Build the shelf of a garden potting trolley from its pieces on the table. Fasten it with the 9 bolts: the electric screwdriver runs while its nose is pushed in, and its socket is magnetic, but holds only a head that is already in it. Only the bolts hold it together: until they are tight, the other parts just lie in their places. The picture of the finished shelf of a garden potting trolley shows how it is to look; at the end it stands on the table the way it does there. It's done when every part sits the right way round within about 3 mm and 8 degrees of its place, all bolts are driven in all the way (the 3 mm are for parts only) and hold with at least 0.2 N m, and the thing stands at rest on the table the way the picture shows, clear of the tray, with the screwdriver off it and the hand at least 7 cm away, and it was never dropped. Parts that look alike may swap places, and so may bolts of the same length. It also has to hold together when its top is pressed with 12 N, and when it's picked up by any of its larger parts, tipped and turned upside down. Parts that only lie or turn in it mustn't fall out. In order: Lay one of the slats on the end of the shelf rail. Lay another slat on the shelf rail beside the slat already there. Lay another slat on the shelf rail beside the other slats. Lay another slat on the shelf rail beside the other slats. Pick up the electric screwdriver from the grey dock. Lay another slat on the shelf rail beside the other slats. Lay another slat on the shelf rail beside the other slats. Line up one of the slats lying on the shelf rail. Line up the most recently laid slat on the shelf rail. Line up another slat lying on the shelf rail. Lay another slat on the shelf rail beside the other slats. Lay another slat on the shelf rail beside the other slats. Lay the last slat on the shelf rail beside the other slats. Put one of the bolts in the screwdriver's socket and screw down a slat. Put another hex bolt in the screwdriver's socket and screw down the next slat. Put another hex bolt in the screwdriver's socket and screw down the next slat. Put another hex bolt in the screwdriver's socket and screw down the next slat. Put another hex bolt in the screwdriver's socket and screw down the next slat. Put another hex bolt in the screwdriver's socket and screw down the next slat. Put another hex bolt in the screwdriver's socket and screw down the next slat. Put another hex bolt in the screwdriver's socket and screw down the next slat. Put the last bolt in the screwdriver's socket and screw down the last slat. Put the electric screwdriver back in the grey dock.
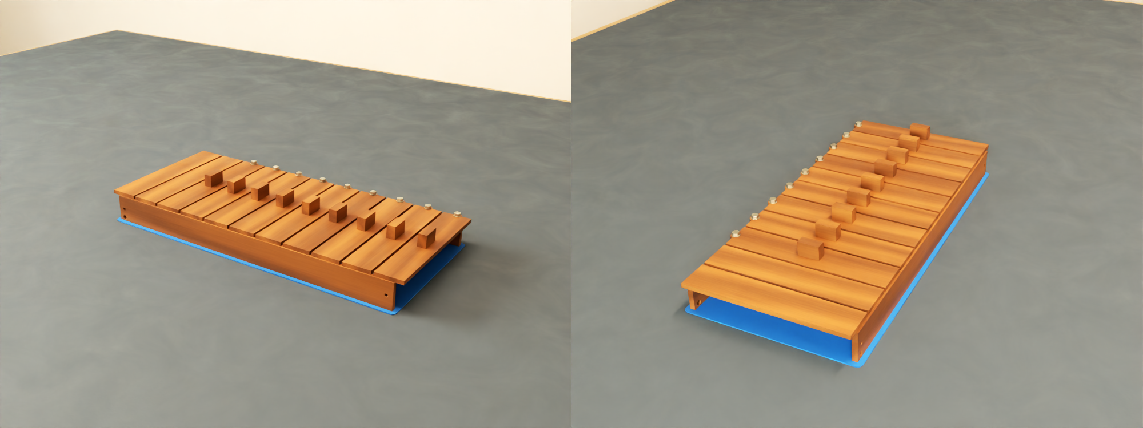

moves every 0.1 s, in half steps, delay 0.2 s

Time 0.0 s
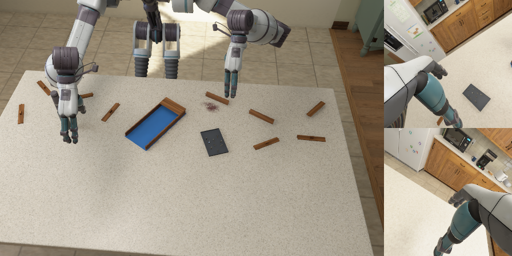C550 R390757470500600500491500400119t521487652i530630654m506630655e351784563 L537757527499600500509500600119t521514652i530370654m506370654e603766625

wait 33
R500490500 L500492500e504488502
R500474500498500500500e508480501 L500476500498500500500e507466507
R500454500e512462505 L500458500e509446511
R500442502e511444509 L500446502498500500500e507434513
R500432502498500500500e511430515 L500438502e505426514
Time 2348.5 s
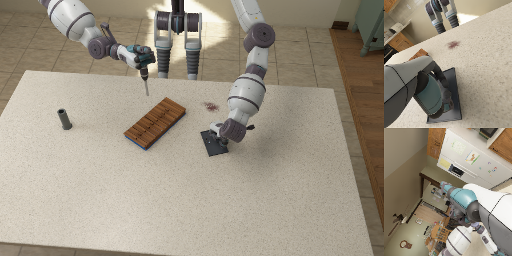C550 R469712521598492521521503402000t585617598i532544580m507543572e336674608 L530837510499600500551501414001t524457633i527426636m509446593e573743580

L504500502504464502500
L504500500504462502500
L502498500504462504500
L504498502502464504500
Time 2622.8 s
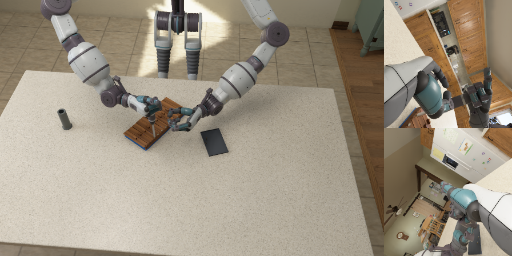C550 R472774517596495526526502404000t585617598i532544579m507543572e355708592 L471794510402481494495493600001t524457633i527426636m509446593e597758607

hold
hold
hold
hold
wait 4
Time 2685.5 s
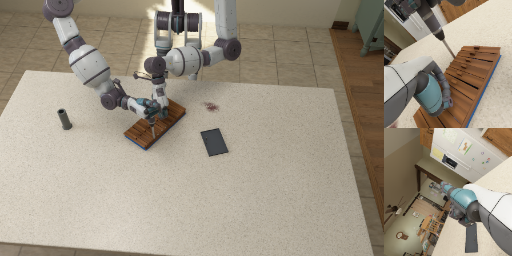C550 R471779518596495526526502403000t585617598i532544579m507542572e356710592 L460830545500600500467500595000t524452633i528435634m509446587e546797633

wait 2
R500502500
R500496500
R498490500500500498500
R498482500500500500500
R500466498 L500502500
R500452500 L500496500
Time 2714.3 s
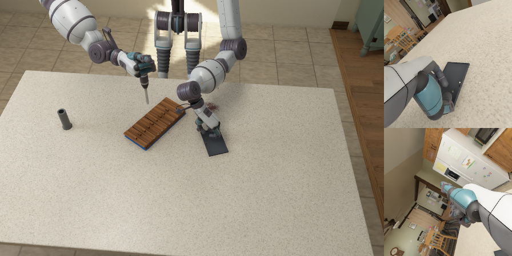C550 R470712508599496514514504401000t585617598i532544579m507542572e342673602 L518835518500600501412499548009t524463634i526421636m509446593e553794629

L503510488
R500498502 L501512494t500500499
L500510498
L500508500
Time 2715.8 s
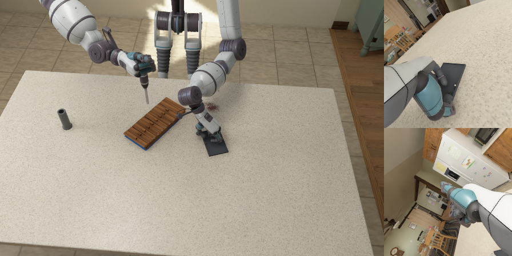C550 R470712509599496514514504401000t585617598i532544579m507542572e341673602 L518839514499600501413499549015t524467633i525417636m509446593e552794627

hold
hold
hold
hold
Lt501503502
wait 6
L500506502t500502501
L500504502t500501501i500501500
Lt500497500i501505500
L500504500t500495500
Li501505500
L500502500t500497500i501505500
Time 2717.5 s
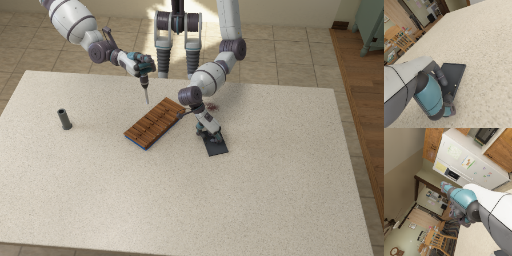C550 R470712509599496514514504401000t585617598i532544579m507542572e341673603 L518839514499600501413499549013t524466633i526419636m509446593e553794627

Li501505500
Lt499498500i500505500
Lt500498500i500505500
Lt500497500i500505500
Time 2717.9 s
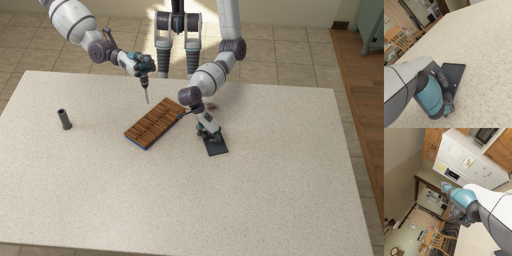C550 R470712509599496514514504401000t585617598i532544579m507542572e341673603 L518839514499600501413499549006t524462633i527426636m509446593e552794627

Lt500496500i501505500
Lt500496500i501505500
Lt500495500
Lt500496500
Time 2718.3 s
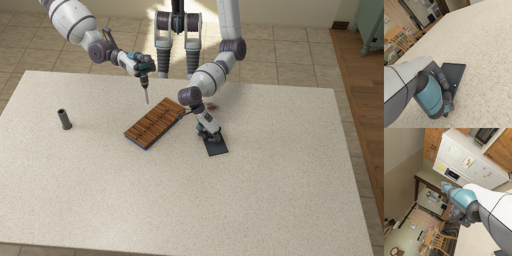C550 R470712508599496514514504401000t585617598i532544579m507542572e341673603 L518839514500600501413499549000t524459633i528432636m509446593e552794627

Lt500496500i500501500
Lt500496500
Lt500495500
Lt500495500
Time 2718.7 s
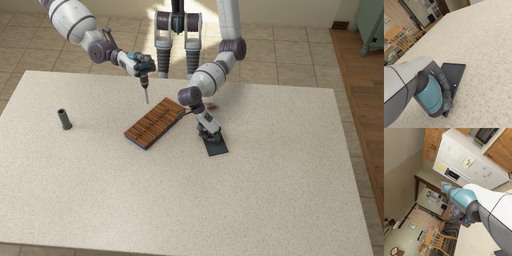C550 R470712508599496514514504401000t585617598i532544579m507542572e341673603 L518839514500600501413499549000t524454633i528434636m509446593e552794627

Lt500499499i500502499
Lt501498498i501505497m500500497
Lm500501496
hold
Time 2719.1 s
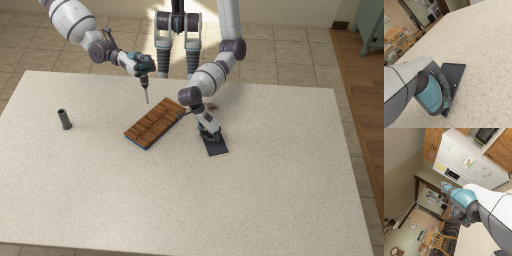C550 R470712508599496514514504401000t585617598i532544579m507542572e341673603 L518839514500600501413499549000t524451633i528435636m509445592e552794627

Lt500498499i500503499m500500496
Lm500500496
Lm500500496
Lm500500497
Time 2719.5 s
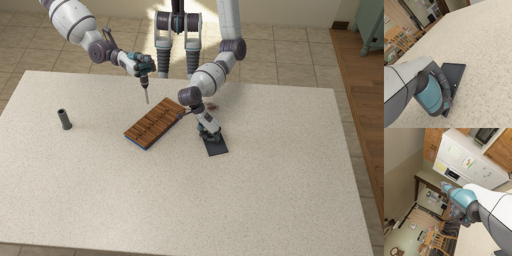C550 R470712508599496514514504401000t585617598i532544579m507542572e341673603 L518839514500600501413499549000t524452633i528436635m509446587e552794627

Lm500499498
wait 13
L500496500
L500492500
L500488500
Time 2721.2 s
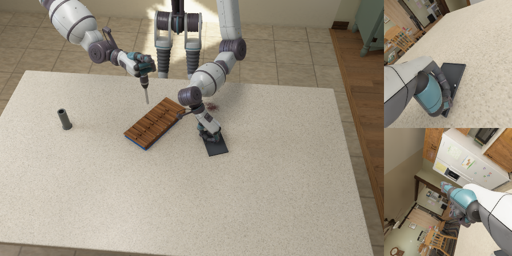C550 R470712508599496514514504401000t585617598i532544579m507542572e341673603 L518839514500600501413499549000t524452633i528436636m509445583e552794627

L500484502
L500486502
L500494500
hold
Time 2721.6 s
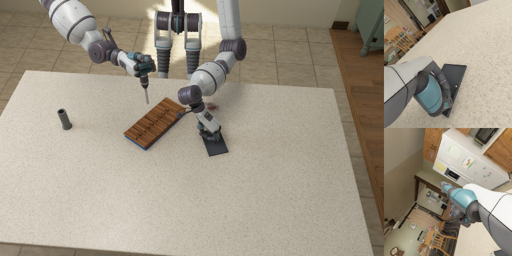C550 R470712508599496514514504401000t585617598i532544579m507542572e341673603 L518837514500600501413499549000t524452633i528436636m509445583e553793627

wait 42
Lt500497498
hold
hold
Li500502499
hold
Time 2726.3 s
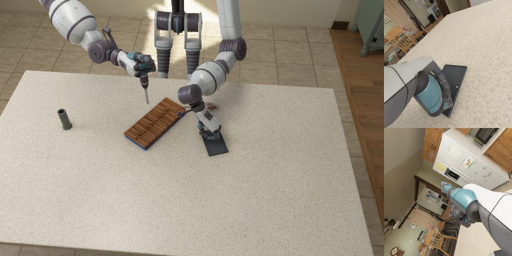C550 R470712508599496514514504401000t585617598i532544579m507542572e341673603 L518836514500600501413499549000t524452633i528436636m509445583e553793627

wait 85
Lt501497498
hold
hold
hold
hold
hold
hold
hold
hold
hold
hold
hold
hold
hold
hold
hold
hold
hold
hold
hold
hold
hold
hold
hold
hold
L500498500500504500500
L500498500500512500500
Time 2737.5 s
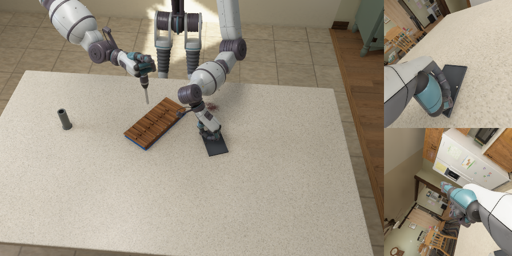C550 R470712508599496514514504401000t585617598i532544579m507542572e341673603 L518836514500600501413499549000t524452633i528436636m509445583e553793627

L500500502500522500500e533496507
L500500502500530500500
L502500500500534502500
L500500500500536502500
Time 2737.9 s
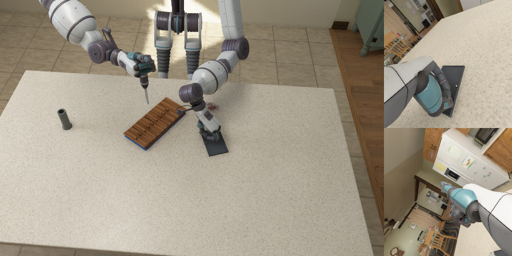C550 R470712508599495514514504401000t585617598i532544579m507542572e341673603 L518836514500600501419500559000t524452633i528436636m509445583e556793627

L500500502498538502500
L500500502498538502500e555486511
L500498500500538502500
L500498500500538502500
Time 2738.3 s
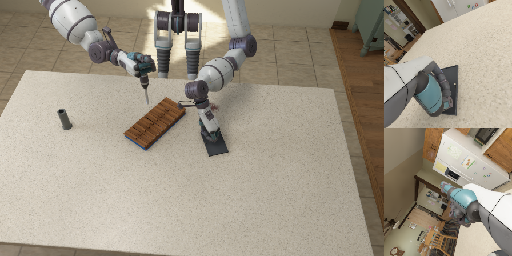C550 R470712508599496514514504401000t585617598i532544579m507542572e341673603 L518836515500600501438500578000t524452633i528436636m509445583e566791630

L500500502500538502500
L502500502500538502500
L502498500500538502500
L500500500498538502500
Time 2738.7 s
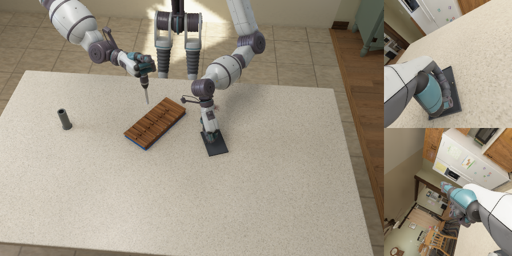C550 R470712508599496514514504401000t585617598i532544579m507542572e342673602 L518836515501600501463499593000t524452633i528436636m509445583e576788632

L500500500498538502500
L500500502500538502500e548470496
L500498500500538502500
L502498500500536502500
